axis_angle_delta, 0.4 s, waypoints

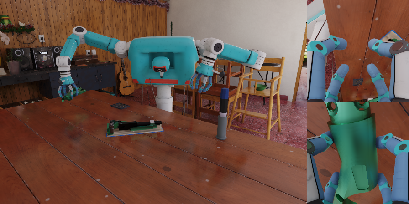R 299 -568 861, -1 0 -100, -56 -83 0, 86, tips 0 -47 123, 38 0 123, 0 52 124, -49 0 123. L 409 239 959, 0 -29 -96, 96 28 -9, 45, tips 0 29 124, 30 0 123, 0 -30 123, -29 0 123. Base. Camera 1456 237 1216, -93 -20 -30, -21 98 -2

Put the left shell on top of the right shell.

right position: 6.0 14.3 0.1; rotation: 0.00 0.02 1.00 24.8; gripper: 7.1; thumb: 0.0 2.2 -0.4; index: -3.1 0.0 -1.2; middle: 0.0 -3.3 -0.7; ring: 3.5 0.0 -0.9
left position: 0.0 0.0 0.0; gripper: 4.5; thumb: 0.0 -0.1 0.0; index: 0.0 0.0 0.0; middle: 0.0 0.0 0.0; ring: 0.0 0.0 0.0
base: 0.0 0.0 0.0
